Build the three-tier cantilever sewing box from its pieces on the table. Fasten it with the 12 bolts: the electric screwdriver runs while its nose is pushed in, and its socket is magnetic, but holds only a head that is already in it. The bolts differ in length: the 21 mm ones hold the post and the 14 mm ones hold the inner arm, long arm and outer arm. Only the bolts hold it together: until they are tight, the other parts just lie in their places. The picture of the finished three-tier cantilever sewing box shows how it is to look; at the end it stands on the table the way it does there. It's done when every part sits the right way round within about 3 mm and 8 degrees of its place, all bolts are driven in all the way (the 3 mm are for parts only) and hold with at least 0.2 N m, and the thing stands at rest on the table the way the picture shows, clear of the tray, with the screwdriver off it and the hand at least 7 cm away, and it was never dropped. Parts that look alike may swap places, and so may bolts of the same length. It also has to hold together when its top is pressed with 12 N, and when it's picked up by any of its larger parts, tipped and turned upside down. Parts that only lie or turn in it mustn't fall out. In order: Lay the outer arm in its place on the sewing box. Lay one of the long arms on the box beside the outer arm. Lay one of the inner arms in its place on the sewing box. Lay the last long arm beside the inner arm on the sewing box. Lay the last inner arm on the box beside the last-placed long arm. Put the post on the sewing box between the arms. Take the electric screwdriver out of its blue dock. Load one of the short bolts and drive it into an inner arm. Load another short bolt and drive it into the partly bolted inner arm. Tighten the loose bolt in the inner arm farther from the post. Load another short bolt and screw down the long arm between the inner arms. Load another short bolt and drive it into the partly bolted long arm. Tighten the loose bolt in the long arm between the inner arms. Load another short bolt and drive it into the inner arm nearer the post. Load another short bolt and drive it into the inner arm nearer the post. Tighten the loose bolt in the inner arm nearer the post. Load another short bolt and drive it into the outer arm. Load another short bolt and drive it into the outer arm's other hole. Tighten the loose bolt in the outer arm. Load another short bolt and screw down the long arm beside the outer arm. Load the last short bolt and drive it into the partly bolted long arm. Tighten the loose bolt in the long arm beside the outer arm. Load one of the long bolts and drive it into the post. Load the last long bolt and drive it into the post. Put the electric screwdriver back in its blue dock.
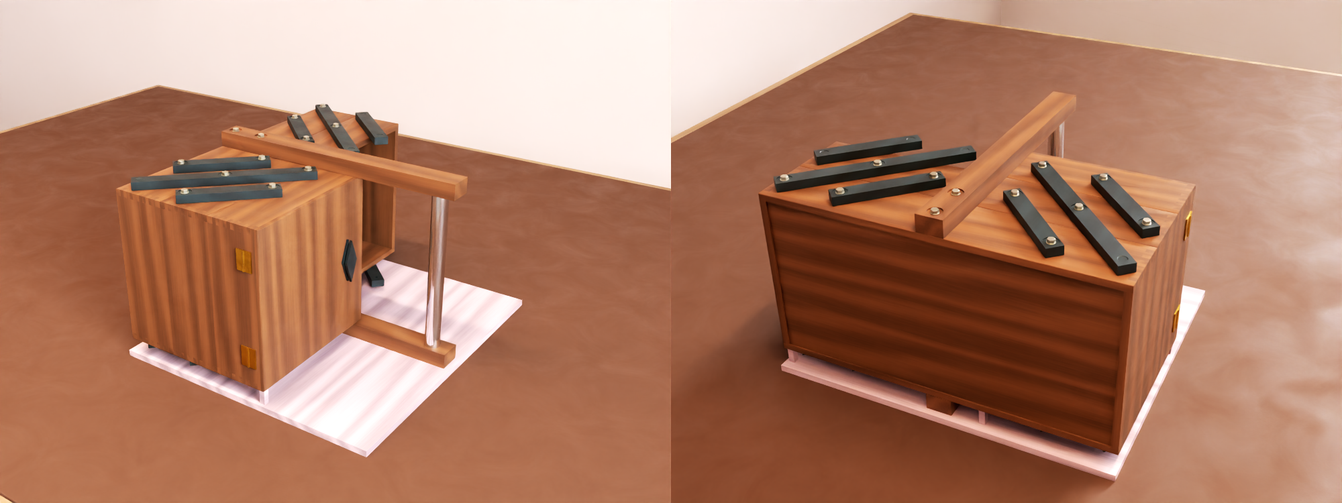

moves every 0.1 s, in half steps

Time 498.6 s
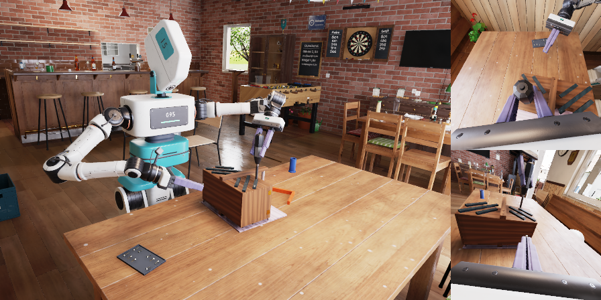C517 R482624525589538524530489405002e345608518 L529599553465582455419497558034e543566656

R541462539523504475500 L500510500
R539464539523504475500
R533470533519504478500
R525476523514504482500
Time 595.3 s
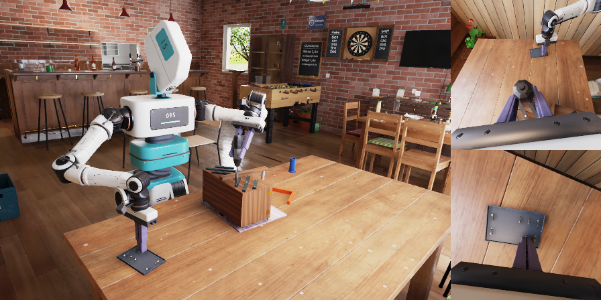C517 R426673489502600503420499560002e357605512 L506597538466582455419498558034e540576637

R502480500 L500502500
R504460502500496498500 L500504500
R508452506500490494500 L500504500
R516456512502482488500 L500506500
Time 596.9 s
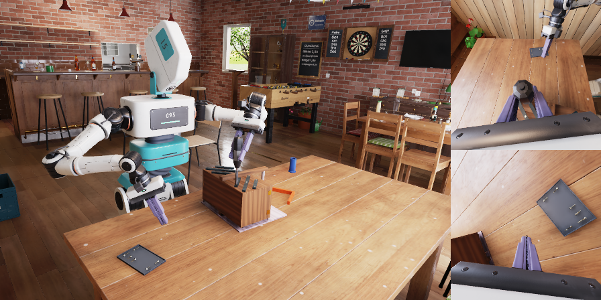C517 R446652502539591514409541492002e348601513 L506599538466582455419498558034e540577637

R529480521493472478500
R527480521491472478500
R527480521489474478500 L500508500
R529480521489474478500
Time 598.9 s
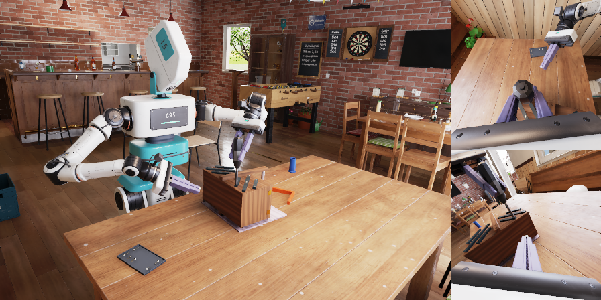C517 R477629523585546525500548412002e344612520 L506599538466582454419498558034e540577638

R524480519481488477500
R520484515484490482500
R514490508488494488500
R506496504494498494500
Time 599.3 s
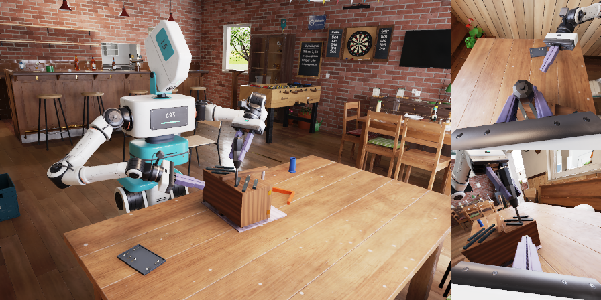C517 R481625526589537526512536408002e346615521 L506599538465582454419498558034e540577638

hold
hold
hold
Re504516514
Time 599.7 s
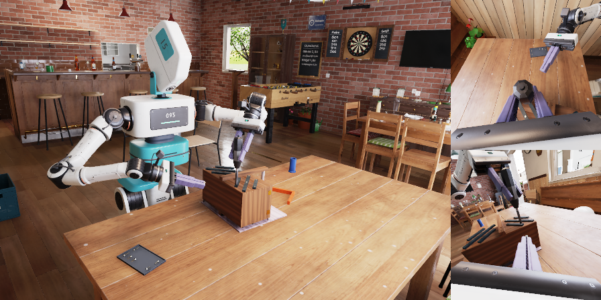C517 R482625527590536526513535407002e346616522 L506599538466582454419498558034e540577638

hold
hold
hold
R504498502498500498500
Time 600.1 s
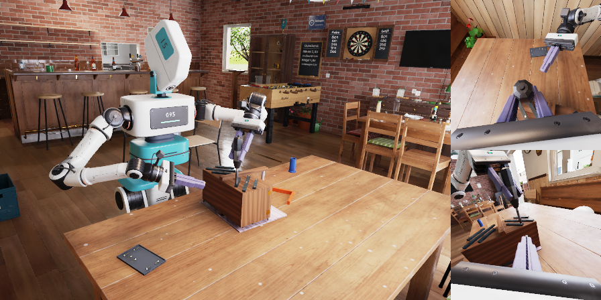C517 R482625526590536526513536407002e347618523 L506599538466582455418498558034e540577638

R510494506494498494500 L500502500
R520490513488496488500 L500494500
R532484519482494482500 L500486500
R543480525477494473500 L500470500
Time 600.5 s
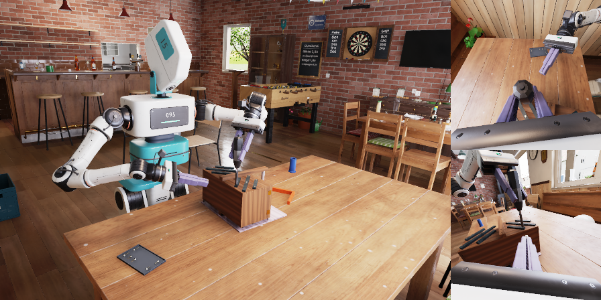C517 R486622529592530526518526405002e350621524 L507598538465582455419497558034e540576637

R553476529473492469500 L498452502
R555478527473494473500 L496446502
R553484523479496479500 L496440500
R546490519488498486500 L488442498
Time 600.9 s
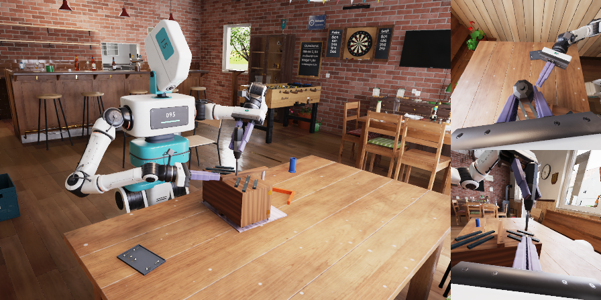C517 R498617535595517526526504403002e360628528 L506587538465582455419498558034e539570635

R538498515494498494500 L472452495
R528502509498500498500 L462470493500500502500
R518502504 L458486493
R510502502 L468498495
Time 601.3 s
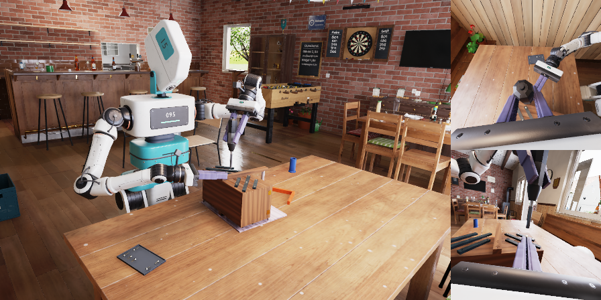C517 R504617537596514526526501403002e366630528 L499580537465582455419497558034e538566631

L482504498500500500500
R500500502 L494504500
hold
hold
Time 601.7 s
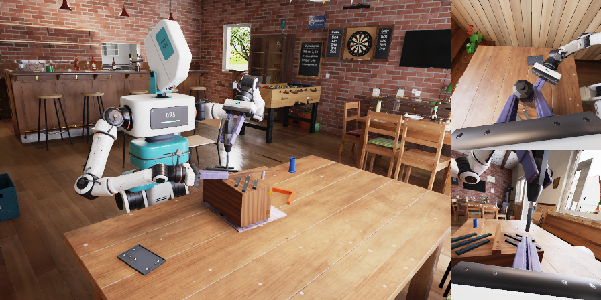C517 R505617538596514526526501403002e367630529 L497581536465582455419497558034e537567630

hold
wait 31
L500504500
L500508500
L500512500
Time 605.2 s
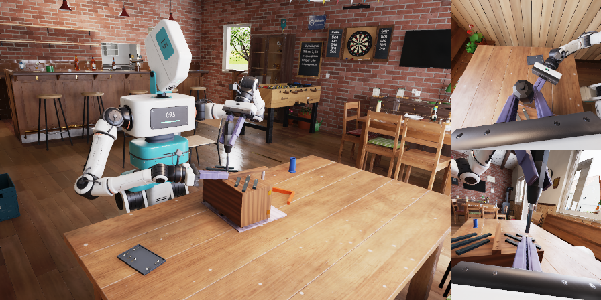C517 R505617538596514526526501403002e367630529 L497583536465582455419497558034e538567630

R500498500 L500514500
L500512500
L500508500
L500510500
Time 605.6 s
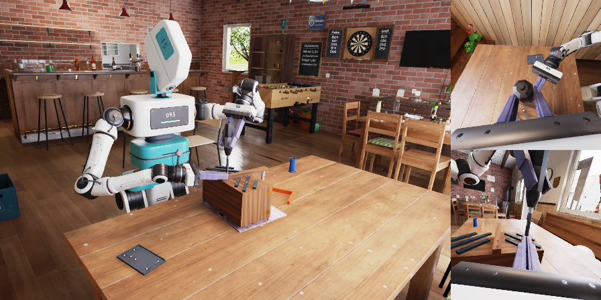C517 R505618538595515526526501403002e367630528 L497585536465582455419497558034e538569631

L500512500
L500510500
L500510500
hold
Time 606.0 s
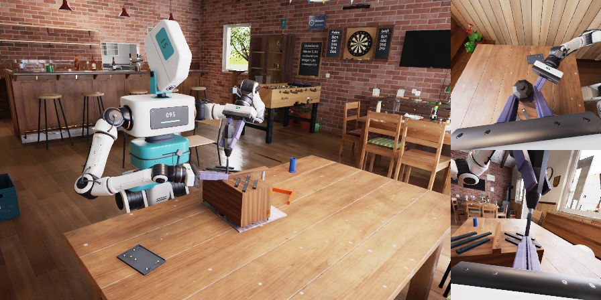C517 R505618537595516526526501403001e367630528 L497586536465582455418497558034e538569631

hold
L500504502
L500502502
L500500500
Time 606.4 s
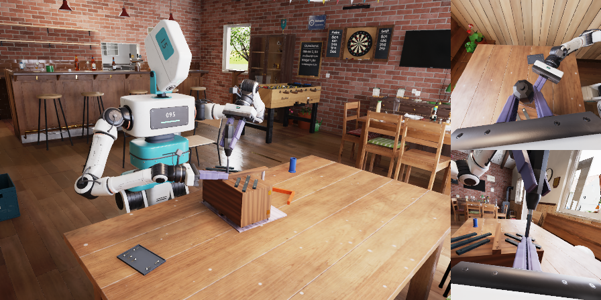C517 R505617538595515526526501403001e367630528 L497586536465582455418497558034e538569631

L498498500
hold
hold
hold
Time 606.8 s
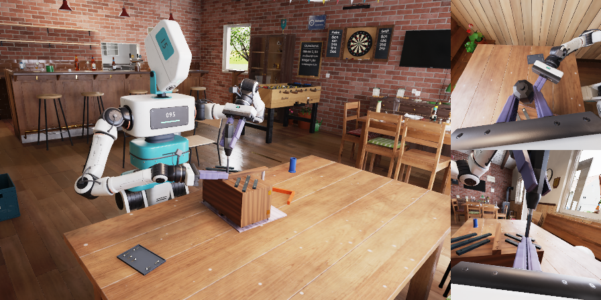C517 R505617538595515526526501403001e367630528 L497585536465582455418497558034e538569631

hold
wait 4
R500498500
hold
hold
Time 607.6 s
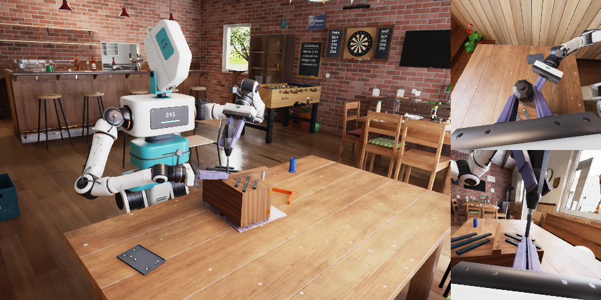C517 R505617538595515526526501403002e367630528 L497585536465582455419497558034e538569631

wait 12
R500498500500500500515
R500498500500500500510
hold
hold
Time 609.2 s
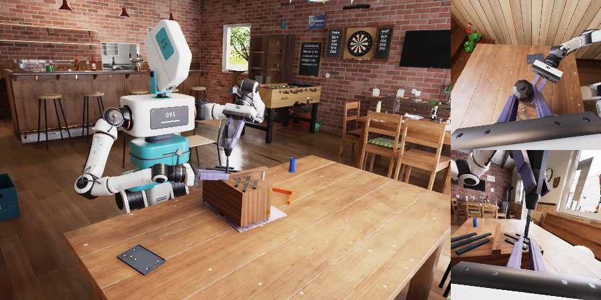C517 R505617537595515526526501403017e367630528 L497586536465583456419496558034e538569631

R500500502
hold
R498502500
R492502500
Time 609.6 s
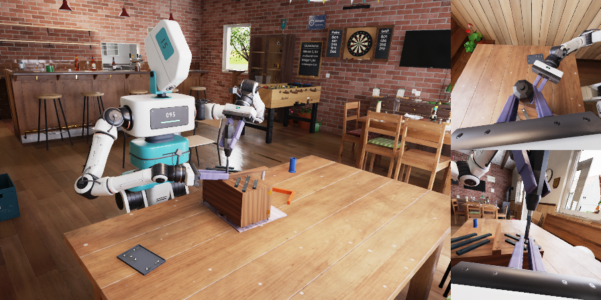C517 R505617537595514526526501403012e367630528 L497586536465582455419497558034e538569631

R480500495
R464498491 L500494500
R450502483496498502503 L502492504
R437508472492498508500 L506488512
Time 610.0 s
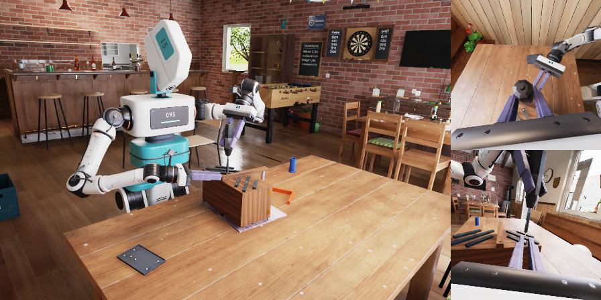C517 R496617534595517526526499404012e360628528 L497585537465582455419497558034e538569631

R431520462488498518500 L515488524
R429534452481496526496 L527490541
R433542444475494529500 L537498553
R436548438473494533500 L544508563
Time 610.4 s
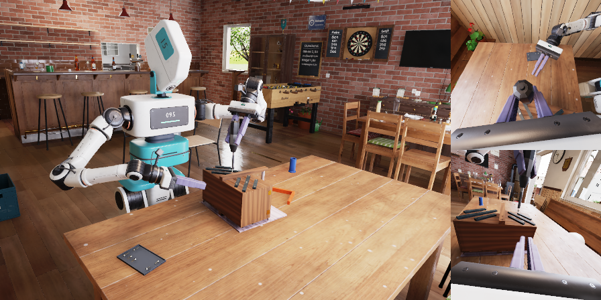C517 R481625523589538524530490405008e347618523 L503584546465582455418497558034e541570639

R436552436471492537500 L542516563
R434556436471490537500 L535522551
R432556436473490537500 L521528535
R432550436475490537500 L512532518
